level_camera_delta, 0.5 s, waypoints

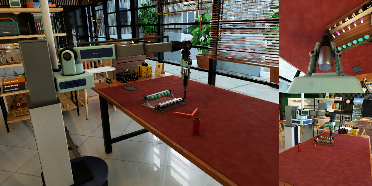R 322 382 1508, 1 100 0, -99 1 -13, 29. Base. Camera 593, -1 31 95, 100 4 0

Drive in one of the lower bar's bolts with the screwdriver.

R499514500500500501471 B500500500
